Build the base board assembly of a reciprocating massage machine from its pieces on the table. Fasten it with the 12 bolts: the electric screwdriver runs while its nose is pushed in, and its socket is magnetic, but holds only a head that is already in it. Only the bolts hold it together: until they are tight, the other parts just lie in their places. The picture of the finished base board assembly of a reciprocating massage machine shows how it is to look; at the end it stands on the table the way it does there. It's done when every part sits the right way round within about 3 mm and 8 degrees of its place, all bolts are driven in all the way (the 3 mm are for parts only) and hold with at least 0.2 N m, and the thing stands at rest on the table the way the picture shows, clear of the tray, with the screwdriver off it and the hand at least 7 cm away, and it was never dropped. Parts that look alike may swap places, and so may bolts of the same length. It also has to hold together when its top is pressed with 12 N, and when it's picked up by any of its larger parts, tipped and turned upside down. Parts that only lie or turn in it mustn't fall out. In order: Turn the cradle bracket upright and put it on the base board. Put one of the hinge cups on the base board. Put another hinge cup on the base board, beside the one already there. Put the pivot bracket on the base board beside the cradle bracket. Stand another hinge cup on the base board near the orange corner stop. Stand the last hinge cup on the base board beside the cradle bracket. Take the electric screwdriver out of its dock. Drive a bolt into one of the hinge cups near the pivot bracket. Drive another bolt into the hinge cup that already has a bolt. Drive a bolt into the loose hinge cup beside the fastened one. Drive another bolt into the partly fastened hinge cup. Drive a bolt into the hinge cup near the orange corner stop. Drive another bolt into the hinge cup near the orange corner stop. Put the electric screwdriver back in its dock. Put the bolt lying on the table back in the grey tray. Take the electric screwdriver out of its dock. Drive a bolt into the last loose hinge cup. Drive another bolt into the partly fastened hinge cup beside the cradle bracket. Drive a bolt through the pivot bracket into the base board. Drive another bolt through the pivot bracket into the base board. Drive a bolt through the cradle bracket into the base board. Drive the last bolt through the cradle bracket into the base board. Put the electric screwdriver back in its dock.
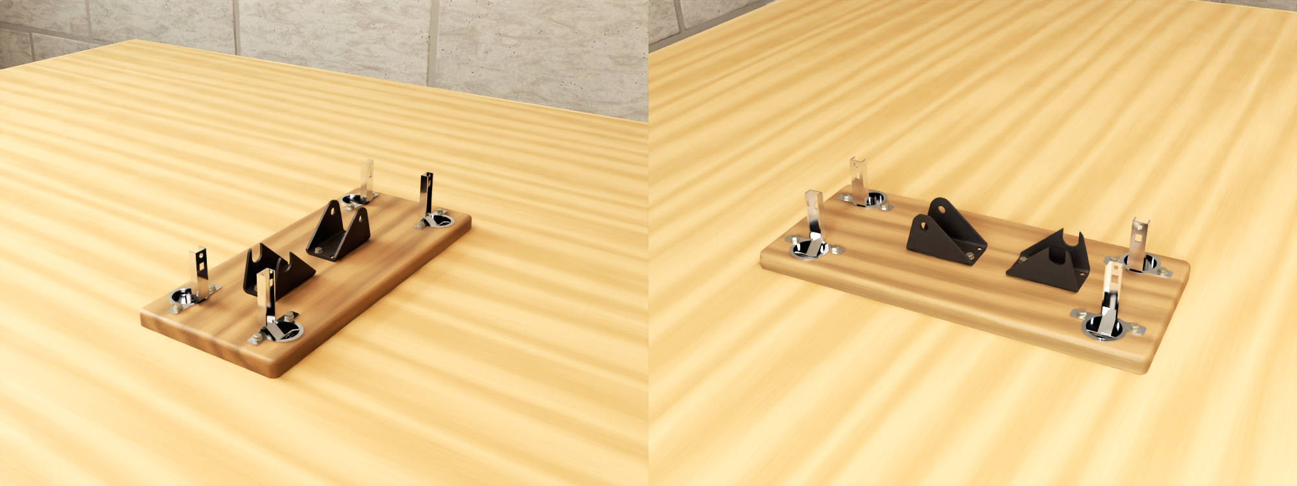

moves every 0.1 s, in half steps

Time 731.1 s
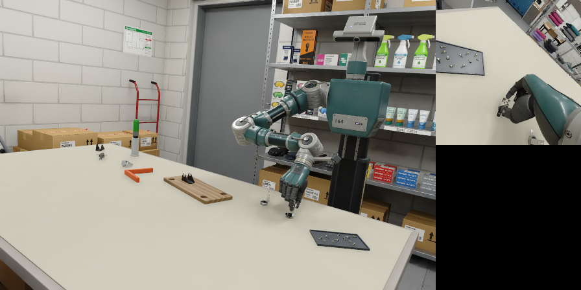C511 R574598517500600500438500422010t515530625i515566625m507544574r490540566l479539559e534549600

Rt500505500i500496500
Rt500505500i500496500
Rt500505500
Rt500505500i500496500
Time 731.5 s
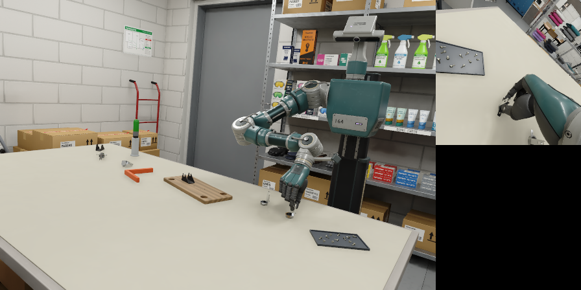C511 R574598517500600500438500422001t515536625i515561625m507544574r490540566l479539559e534549600

Rt500501500i501496500
Rt500503499i500497499m500500499
Rt501508497i501494498m500500497r500500497l500500498
hold
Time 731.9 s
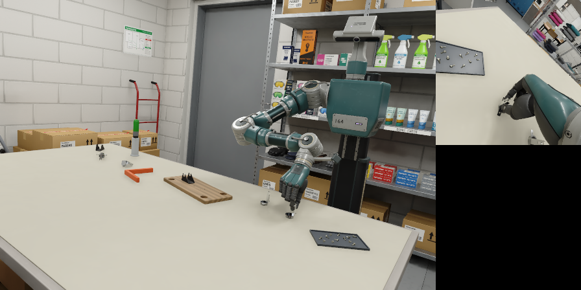C511 R574598517500600500438500422000t515537624i516560625m507544573r490540565l479539558e534549600

Rt501509497i501493498m500500497r500500497l500500497
R503498501m500500497r500500497
Rt500507498m500500497r500500497l501500498
Rm500500497r500500497l501501498
